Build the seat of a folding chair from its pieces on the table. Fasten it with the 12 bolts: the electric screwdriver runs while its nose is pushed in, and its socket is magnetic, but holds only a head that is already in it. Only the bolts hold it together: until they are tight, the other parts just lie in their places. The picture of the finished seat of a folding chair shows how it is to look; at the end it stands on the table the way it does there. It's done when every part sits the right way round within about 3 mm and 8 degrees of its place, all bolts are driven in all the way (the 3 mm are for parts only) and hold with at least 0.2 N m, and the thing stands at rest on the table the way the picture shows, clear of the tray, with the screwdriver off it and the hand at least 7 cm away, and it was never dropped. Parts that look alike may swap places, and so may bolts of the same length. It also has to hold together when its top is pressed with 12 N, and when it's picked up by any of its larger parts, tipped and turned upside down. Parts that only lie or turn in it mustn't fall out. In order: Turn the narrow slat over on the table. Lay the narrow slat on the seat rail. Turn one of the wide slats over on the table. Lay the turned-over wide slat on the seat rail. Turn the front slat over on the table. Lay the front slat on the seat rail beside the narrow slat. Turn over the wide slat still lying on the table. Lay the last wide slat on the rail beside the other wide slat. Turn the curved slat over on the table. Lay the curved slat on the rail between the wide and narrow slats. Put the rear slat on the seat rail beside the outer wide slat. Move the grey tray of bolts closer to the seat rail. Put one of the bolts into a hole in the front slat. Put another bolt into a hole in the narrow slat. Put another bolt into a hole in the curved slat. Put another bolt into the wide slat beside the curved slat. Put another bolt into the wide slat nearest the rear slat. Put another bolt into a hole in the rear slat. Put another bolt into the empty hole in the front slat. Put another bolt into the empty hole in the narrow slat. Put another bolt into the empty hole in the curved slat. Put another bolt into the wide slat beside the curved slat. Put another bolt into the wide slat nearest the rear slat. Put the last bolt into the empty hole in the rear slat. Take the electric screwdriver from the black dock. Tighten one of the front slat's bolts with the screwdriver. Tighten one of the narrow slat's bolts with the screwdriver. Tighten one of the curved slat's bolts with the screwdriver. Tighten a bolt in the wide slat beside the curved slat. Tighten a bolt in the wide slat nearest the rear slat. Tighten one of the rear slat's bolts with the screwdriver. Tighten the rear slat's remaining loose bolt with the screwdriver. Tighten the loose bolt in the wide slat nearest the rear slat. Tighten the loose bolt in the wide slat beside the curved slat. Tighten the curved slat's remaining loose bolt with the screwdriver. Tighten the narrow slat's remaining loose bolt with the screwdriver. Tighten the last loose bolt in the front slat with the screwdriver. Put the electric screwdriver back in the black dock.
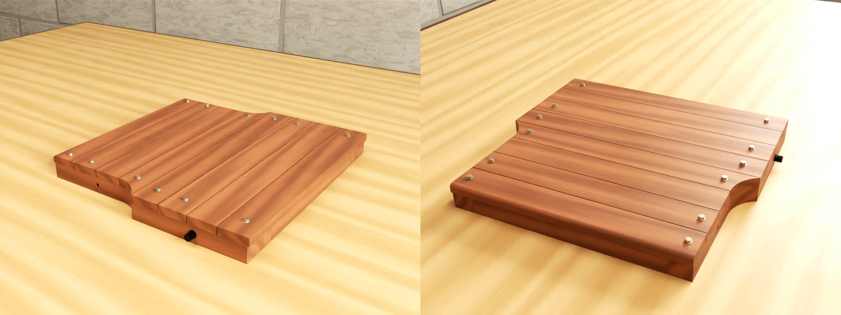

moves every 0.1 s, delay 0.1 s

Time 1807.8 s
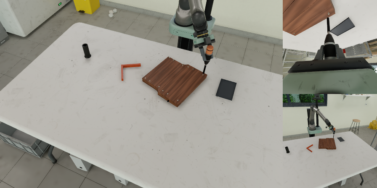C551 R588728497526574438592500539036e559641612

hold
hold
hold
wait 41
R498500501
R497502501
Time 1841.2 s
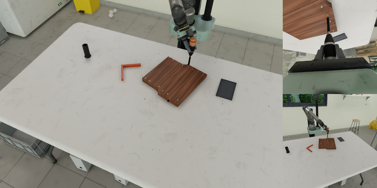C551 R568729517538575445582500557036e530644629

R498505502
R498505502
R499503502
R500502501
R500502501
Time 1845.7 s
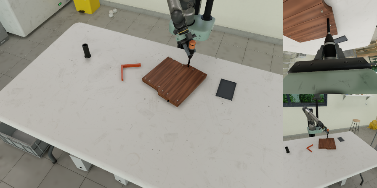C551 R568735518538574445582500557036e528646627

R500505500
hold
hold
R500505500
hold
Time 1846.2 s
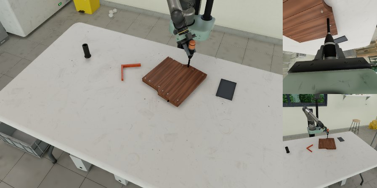C551 R568735518538574445582500557036e528647626

hold
R500505500
hold
hold
R500505500
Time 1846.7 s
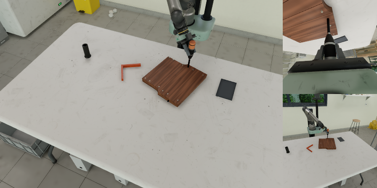C551 R568735518538574445582500557036e527647626

hold
R500505500
hold
R500505500
hold
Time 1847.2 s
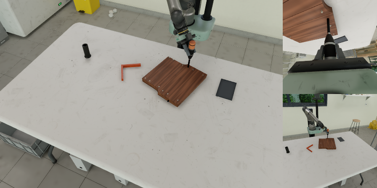C551 R568735518538574445582500557036e527647626

hold
R500505500
hold
hold
hold
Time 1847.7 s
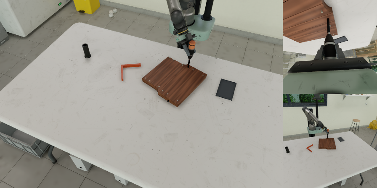C551 R568735518538574445582500557036e527647626

hold
hold
Re493505498
hold
hold
hold
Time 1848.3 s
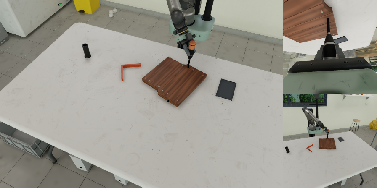C551 R568735518538574445582500557036e526648626

hold
hold
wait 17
R500501500
R500489500
R500480500
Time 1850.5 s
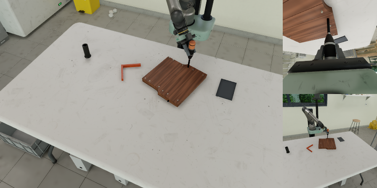C551 R568735518538574445582500557036e526648627

R501481500
R499488501
R492494503
R486496507
R481496510
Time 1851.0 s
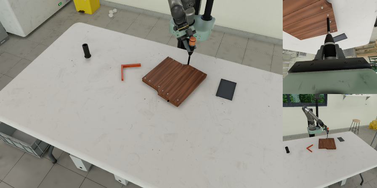C551 R567728518538575445582500557036e528645631

R482497510
R488502506
R494505503
hold
hold
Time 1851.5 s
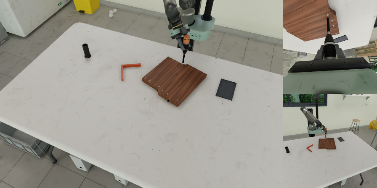C551 R559728522538575445582500557036e524647635

R500500500
hold
hold
hold
hold
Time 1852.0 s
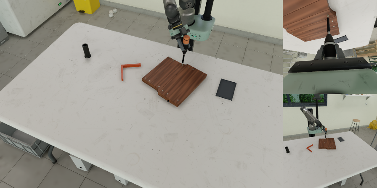C551 R559729522538575445582500557036e524647635

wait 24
R500502501
R500505501
R500506500
R500504500
R499503500
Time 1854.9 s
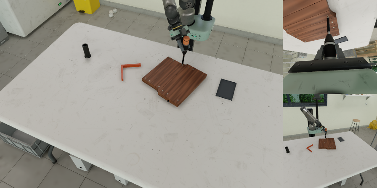C551 R559730522538575445582500557036e523647635

R499502500
R500502500
R501501500
R500502500
R500503500
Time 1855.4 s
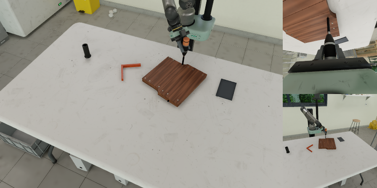C551 R559732522538574445582500557036e522648634

R500504501
R500504501
hold
hold
hold
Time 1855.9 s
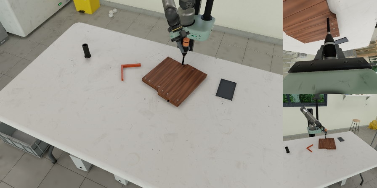C551 R559733522538574445582500557036e522648634

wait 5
R500503500
R500504500
hold
hold
R500504501
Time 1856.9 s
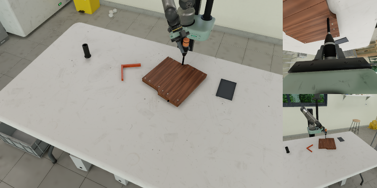C551 R559733522538574445582500557036e522648633

hold
R500504500
R500504500
R500504500
R500504500
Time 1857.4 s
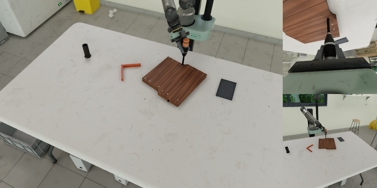C551 R559734522538574445582500557036e521648633

R500505500
hold
hold
hold
hold
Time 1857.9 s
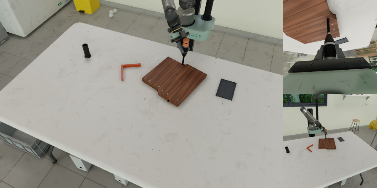C551 R559734522538574445582500557036e521649633

hold
hold
hold
hold
hold
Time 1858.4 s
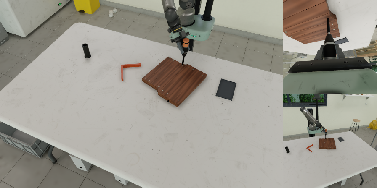C551 R559734522538574445582500557036e521649633

hold
R500504500
R500505500
hold
R500505500
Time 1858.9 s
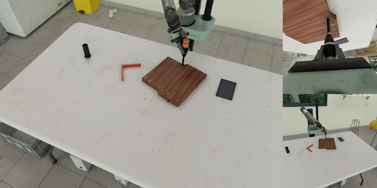C551 R559735522538574445582500557036e521649633

hold
hold
R500505500
hold
R500506500
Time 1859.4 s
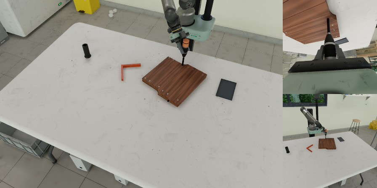C551 R559735522538574445582500557036e521649633

hold
hold
R500505500
hold
hold
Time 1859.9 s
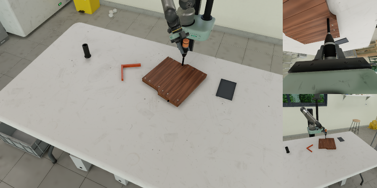C551 R559735522538574445582500557036e521649633

R500505500
hold
R500505500
hold
R500505500
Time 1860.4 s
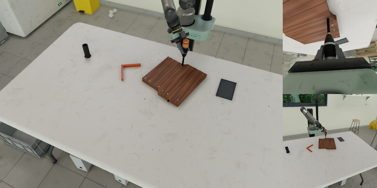C551 R559735522538574445582500557036e521649633

hold
R500505500
hold
R500506500
hold
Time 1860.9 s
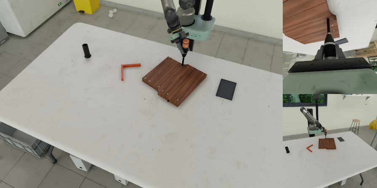C551 R559735522539574445582500558036e520649632

R500505500
hold
hold
hold
hold
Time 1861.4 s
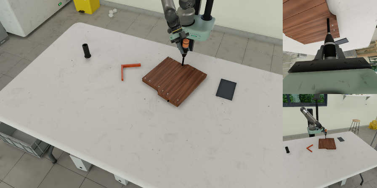C551 R559735522538574445582500557036e521649633

hold
Re495504499
hold
hold
hold
hold
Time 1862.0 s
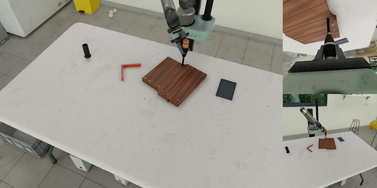C551 R559735522538574445582500557036e519650633

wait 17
R500504500
R500494500
R499482500
R499480500
R499486501
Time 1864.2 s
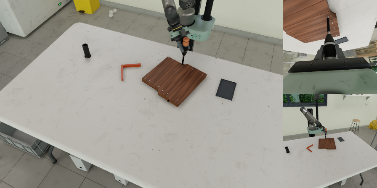C551 R559731522538575445582500557036e521649634

R496493505499498500500
R490496510499495500500
R484497516500492500500
R479498521501490499500
R477497523500490499500
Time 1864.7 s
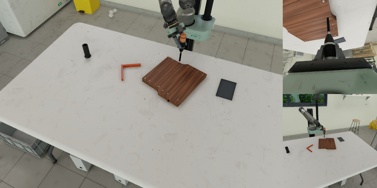C551 R555728526541575448578501563036e517650640

R478498521500491500500
R486501514500493500500
R494505506500496500500
R498505502
hold
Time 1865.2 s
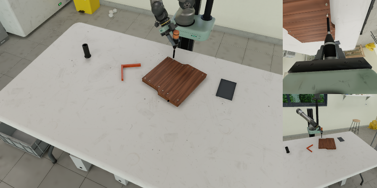C551 R546729535549574454568500573036e508657648

hold
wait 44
R500500500
R499502499
R498504498
R499504499
